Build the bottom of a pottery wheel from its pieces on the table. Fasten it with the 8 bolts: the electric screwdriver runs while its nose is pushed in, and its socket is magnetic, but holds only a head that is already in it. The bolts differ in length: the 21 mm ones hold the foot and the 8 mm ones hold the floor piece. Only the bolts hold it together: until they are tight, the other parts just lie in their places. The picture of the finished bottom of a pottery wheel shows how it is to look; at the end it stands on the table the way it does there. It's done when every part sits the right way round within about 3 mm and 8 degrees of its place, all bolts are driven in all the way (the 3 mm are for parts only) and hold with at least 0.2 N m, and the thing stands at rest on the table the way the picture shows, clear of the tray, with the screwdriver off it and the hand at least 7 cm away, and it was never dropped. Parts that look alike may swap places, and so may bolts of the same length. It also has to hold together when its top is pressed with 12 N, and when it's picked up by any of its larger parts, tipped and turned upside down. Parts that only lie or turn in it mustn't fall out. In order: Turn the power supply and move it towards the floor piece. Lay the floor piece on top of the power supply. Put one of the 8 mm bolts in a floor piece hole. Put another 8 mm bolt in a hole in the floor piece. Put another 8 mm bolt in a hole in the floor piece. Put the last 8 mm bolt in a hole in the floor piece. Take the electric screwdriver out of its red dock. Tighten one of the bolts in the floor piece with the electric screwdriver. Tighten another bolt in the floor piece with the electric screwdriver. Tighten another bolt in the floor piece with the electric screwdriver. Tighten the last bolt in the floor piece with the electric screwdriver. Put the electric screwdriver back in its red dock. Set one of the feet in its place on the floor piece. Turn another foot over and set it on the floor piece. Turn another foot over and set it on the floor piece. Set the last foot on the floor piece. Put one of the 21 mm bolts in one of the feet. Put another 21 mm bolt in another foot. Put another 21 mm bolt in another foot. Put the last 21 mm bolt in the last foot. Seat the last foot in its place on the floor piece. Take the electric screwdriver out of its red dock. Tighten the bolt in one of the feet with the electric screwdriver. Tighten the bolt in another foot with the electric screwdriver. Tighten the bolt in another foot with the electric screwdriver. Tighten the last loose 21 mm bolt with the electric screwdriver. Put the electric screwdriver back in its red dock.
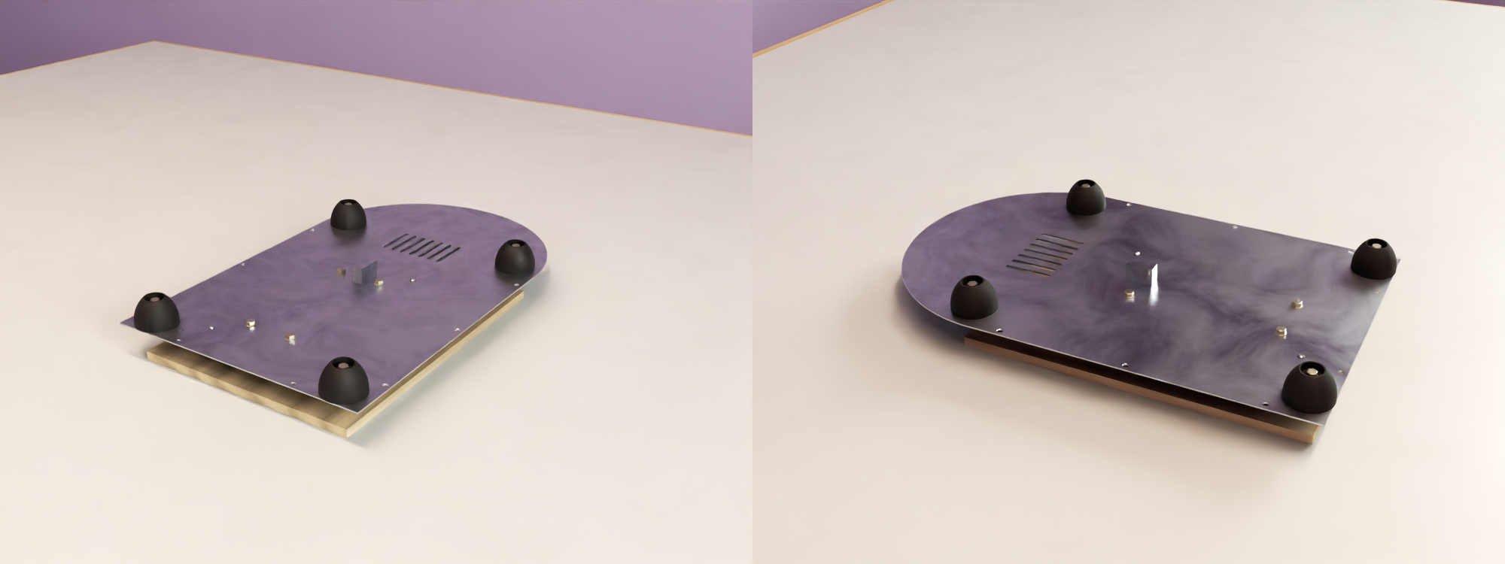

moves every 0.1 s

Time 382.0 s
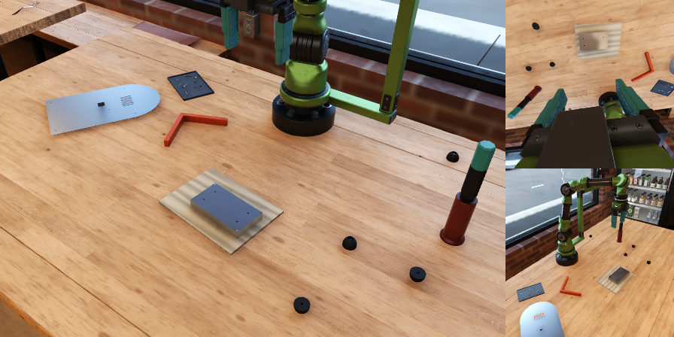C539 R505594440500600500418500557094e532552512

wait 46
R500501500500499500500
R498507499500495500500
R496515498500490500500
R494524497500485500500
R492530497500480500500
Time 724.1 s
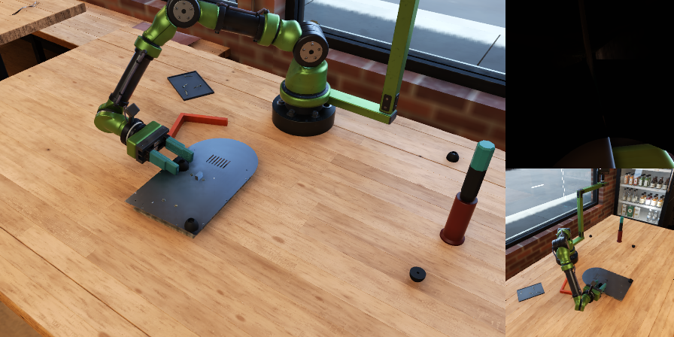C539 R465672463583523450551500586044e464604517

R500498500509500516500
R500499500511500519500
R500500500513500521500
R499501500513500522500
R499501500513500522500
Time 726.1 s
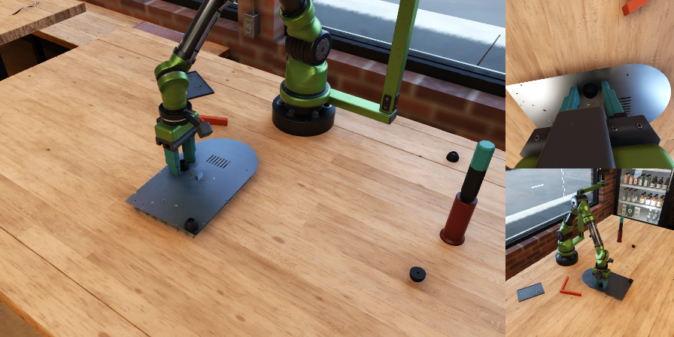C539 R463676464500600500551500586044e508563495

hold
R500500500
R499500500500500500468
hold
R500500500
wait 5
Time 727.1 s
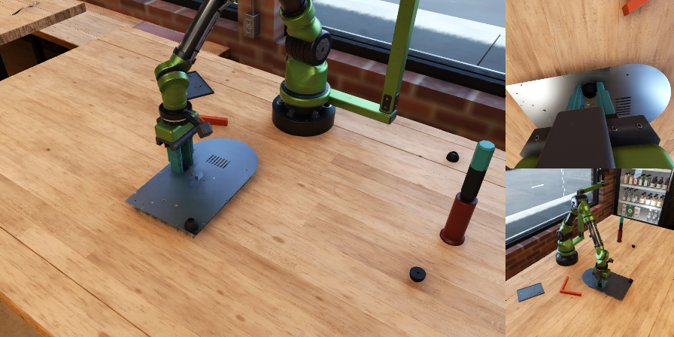C539 R463676464500600500551500586027e508563495

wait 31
R500499500
R501491501500499500500
R501482504500497500500
R504479514500490499500
R506482523500483499500
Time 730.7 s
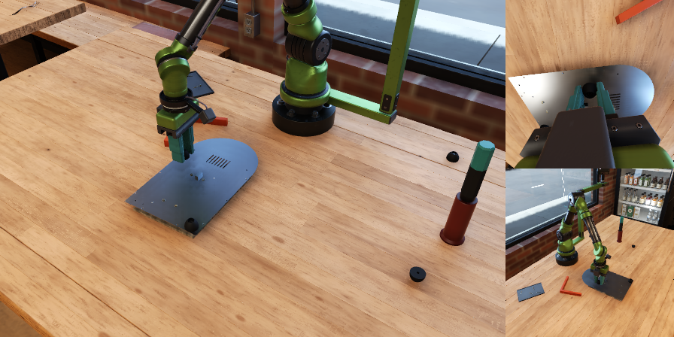C539 R464669468500600500542500591027e511560499

R508489527500479500500
R508497528501480500500
R506503524501483500500
R505507518500487500500
R504511511500491500500
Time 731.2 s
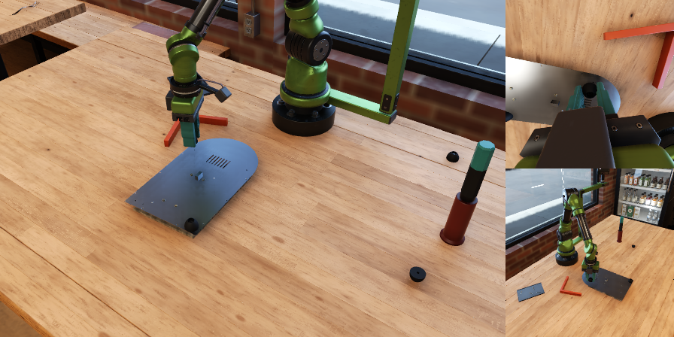C539 R467668479500600500514500599027e515556507

R502513507500494500500
R501511504
R500508501
R500505500
R500504500
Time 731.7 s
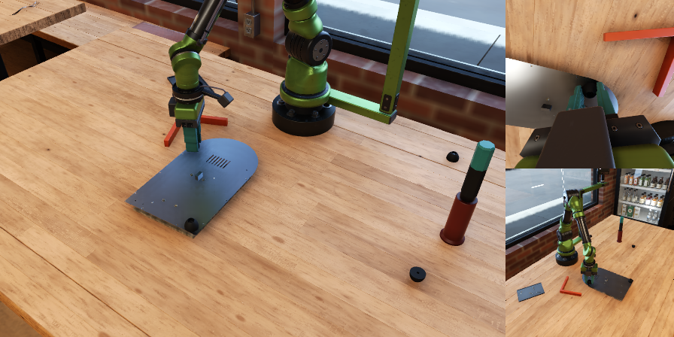C539 R468673481500600500509500600027e513557506

R500503500
R500503500
R500502500
hold
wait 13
R501501499
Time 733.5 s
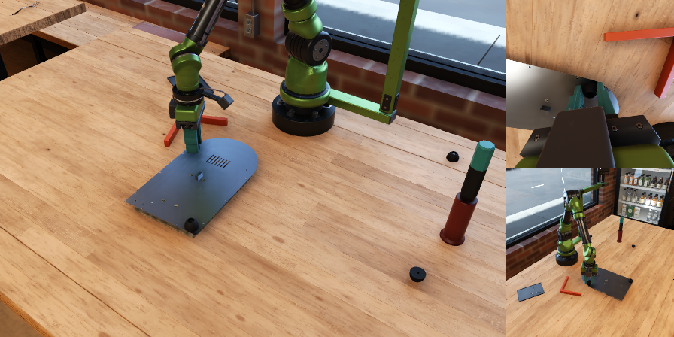C539 R468674481500600500509500600027e512558506

R501502499
R501502500
R500502500
R500502500
R500502500
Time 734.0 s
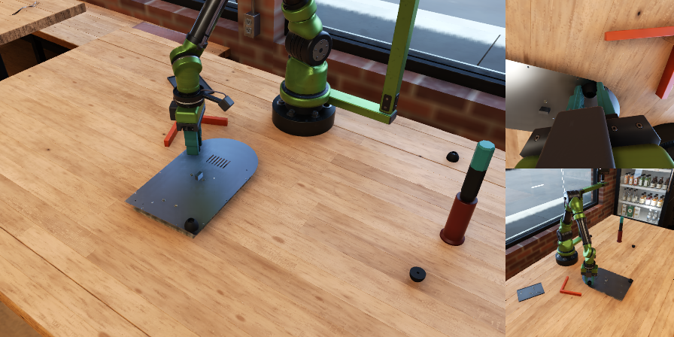C539 R468676481500600500509500600027e511558505

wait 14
R500501500500500500515
R500501500500500500513
hold
hold
R500497500
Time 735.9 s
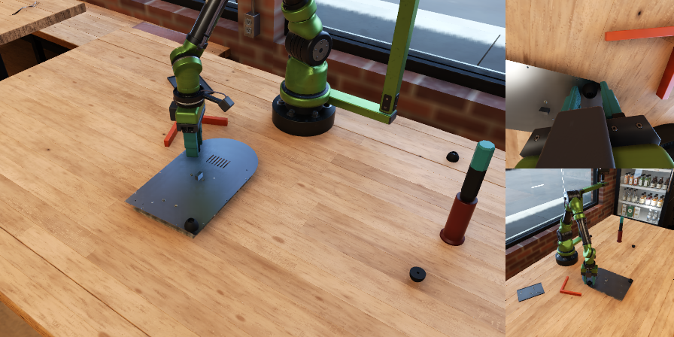C539 R468676481500600500509500600040e511558505

R501491500
R500486500
R500485500
R500488500
R500494500
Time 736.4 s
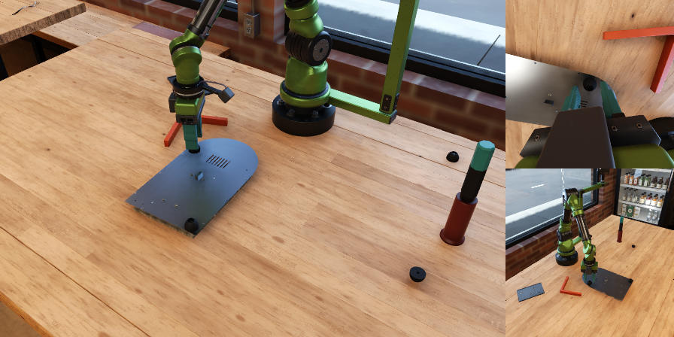C539 R468670481500600500509500600040e515556508

hold
hold
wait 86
R501498499
R503489497500498500500
R507481493501494501504
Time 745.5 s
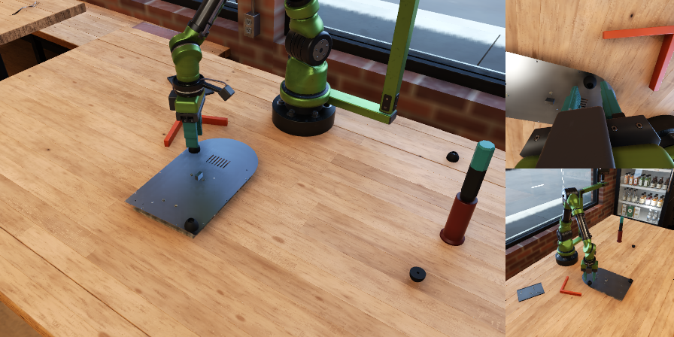C539 R469668480500600500508500600040e516555509

R517477483500487502500
R526477474500481503500
R532481470500478503500
R535485468500476503500
R538489467499475503500
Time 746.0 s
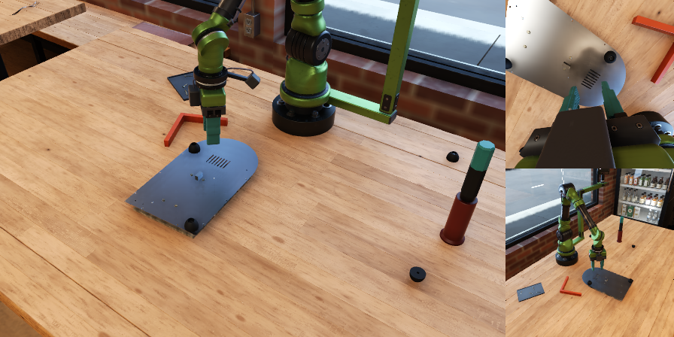C539 R482657467495600499474500597044e527552513

R539492467498475503500
R539494469498475503500
R539495469498476503500
R540497469498476502500
R540497468498476502500
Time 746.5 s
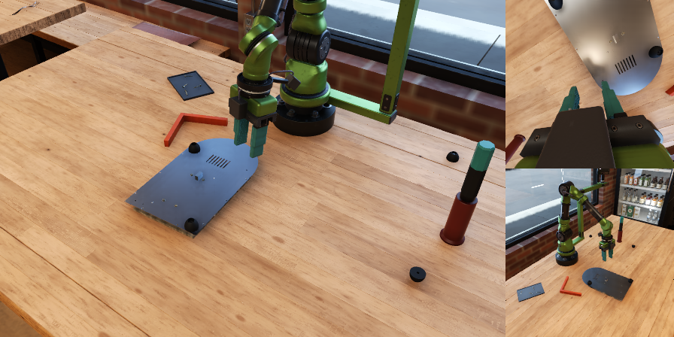C539 R503654450491599493435500576044e532552514

R541498468497475502500
R541498469497475502500
R541499469497476502500
R541499469496476501500
R542500469496476500500
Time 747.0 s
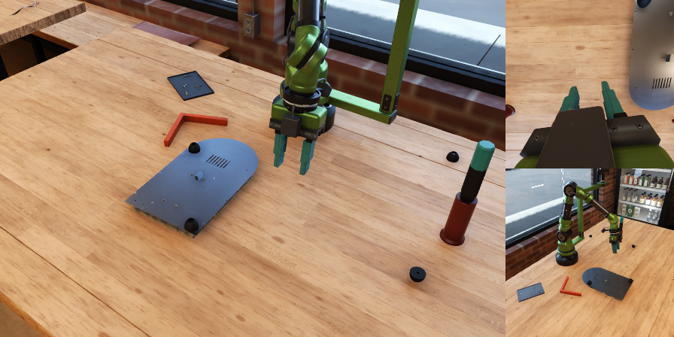C539 R523653435492598485410499543044e533553508

R542500469496475500500
R542501468496475501500
R541502469496475501500
R541503469496476500500
R540504469496476499500e495512472
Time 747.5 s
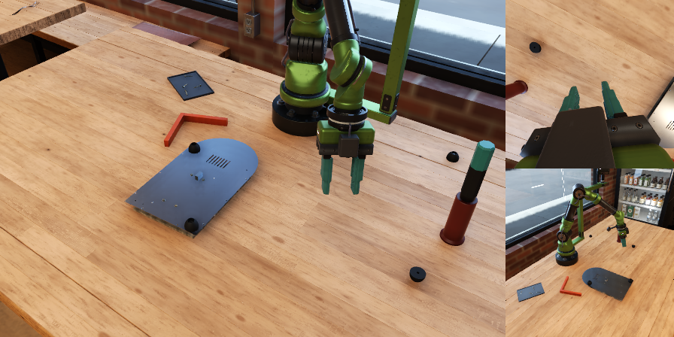C539 R547654417501597475400499495044e532557496

R540506469496476499500
R539507469496475499500
R539509469496475498500
R538511469497476498500
R535514471497478498500
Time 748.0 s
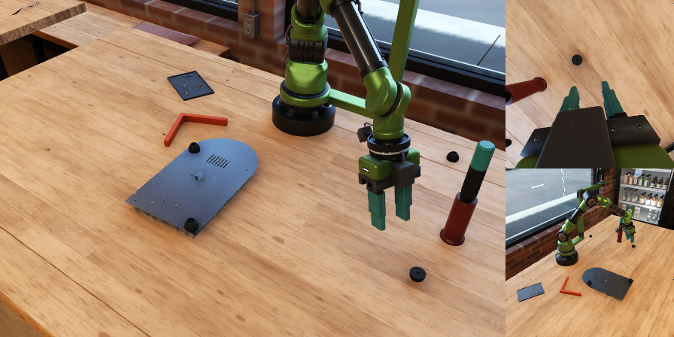C539 R568658400515595473413500452044e531567478

R529517475497482498500
R518519484498488499500
R508518493
R502511498499498500500
hold
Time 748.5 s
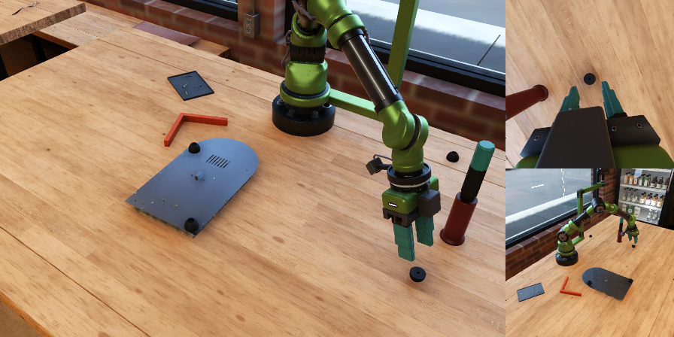C539 R577666393521594474424500436044e532576468

hold
hold
hold
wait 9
R500501500499500499500
R500503500496500496500
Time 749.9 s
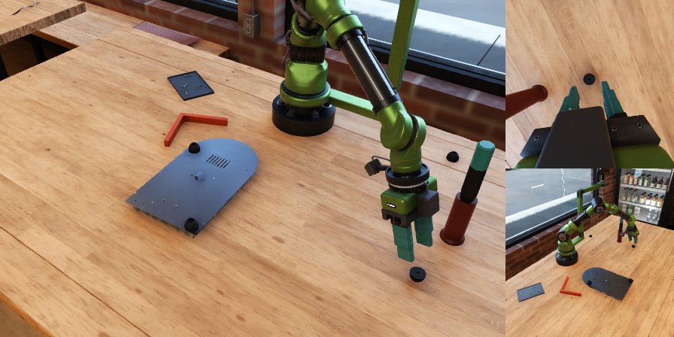C539 R577667393523593473424500435044e531575468

R501507500492500492500
R501510499487500488500
R502513499483500486500
R501514499481500485500
R502513499481500485500
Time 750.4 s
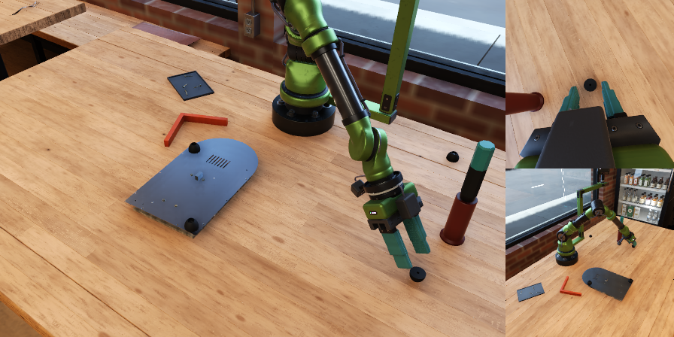C539 R578672393540578452423500436044e522576469

R501511498484500486500
R502509498488500489500
R502508497492500493500
R503508496495500497500
R504509495498500499500
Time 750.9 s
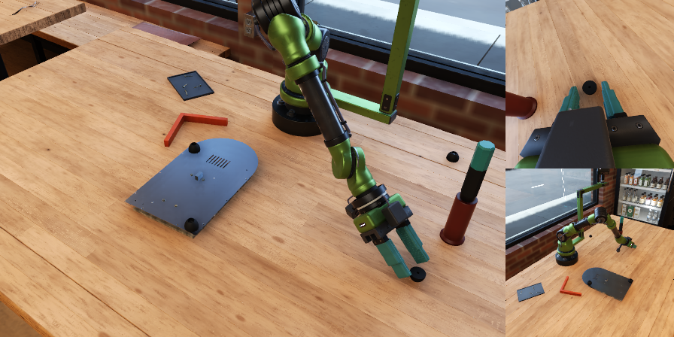C539 R579677391551559438423500436044e515584465

R505508495
R503505497
R501502499500500500460
R500500500500500500460
R500500500500500500460
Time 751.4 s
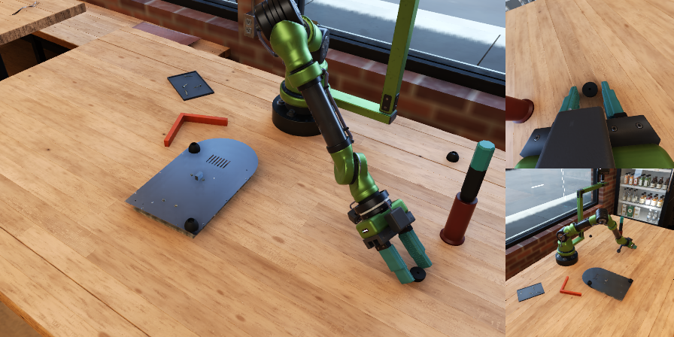C539 R580679390552559438423500436044e516587463

R500500500
hold
R500500500500500500468
hold
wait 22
R499498500
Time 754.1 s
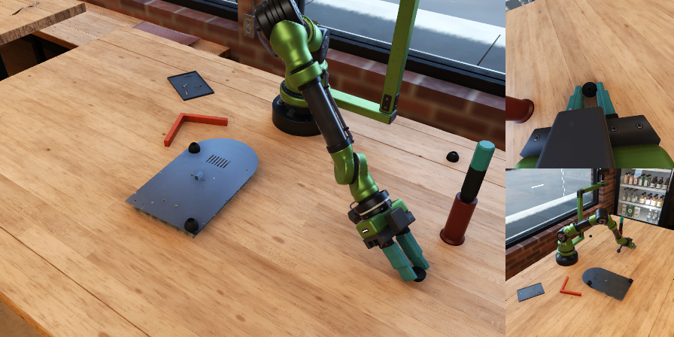C539 R580679390552559438423500436028e516587463

R496488502502500501500
R491479505505500504500
R481474512510500509500
R471476519516500514500
R466480522519500516500
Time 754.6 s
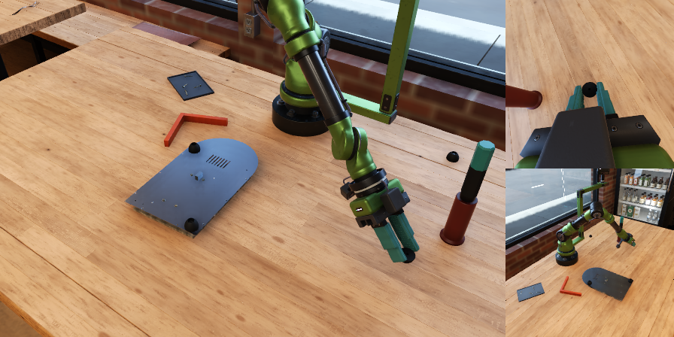C539 R572670395544573447423500436028e514575473

R464484523520500517500
R464488524521500517500
R464490524521500517500
R463491524520500517500
R463493524520500517500
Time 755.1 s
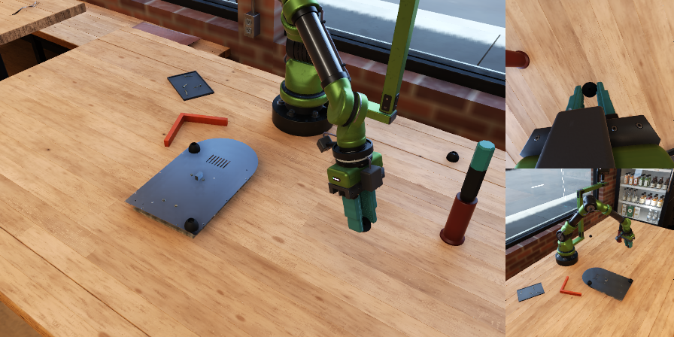C539 R555663406521595475423500436028e516568481

R464494524521501517500
R463495523521501517500
R463496524520500517500
R463498524520500517500
R463498524521500517500
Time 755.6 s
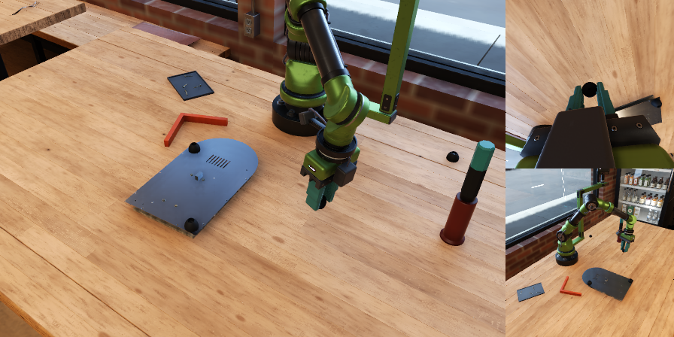C539 R536660419491599511423500436028e521568478

R463498523521500517500e505512484
R463499523521500517500
R462500523521500517500
R463501523521500517500
R463502523520500518500
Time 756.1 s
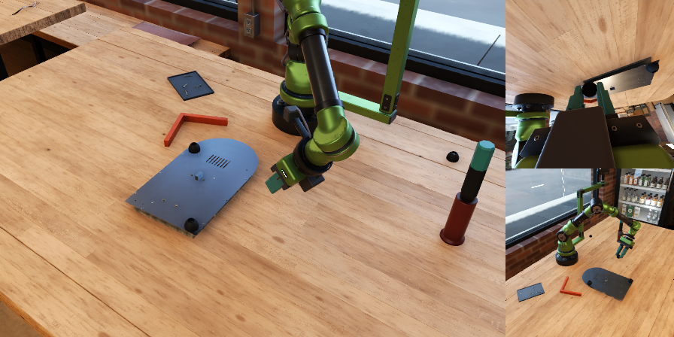C539 R516660431463581546423500437028e525575470

R463503523520500518500
R463503523520500517500
R464505523520500516500
R466507522520500516500
R469508519518500515500
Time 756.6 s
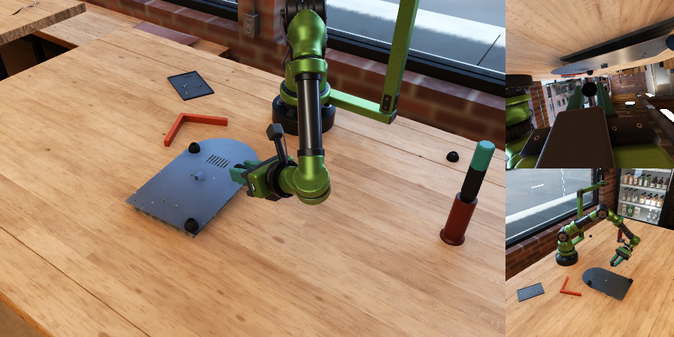C539 R495662445442540571423500437028e528585461

R474508516515500512500
R482510511511500508500
R489512507507500505500
R494513504503500503500e495515493
R497514503502500502500
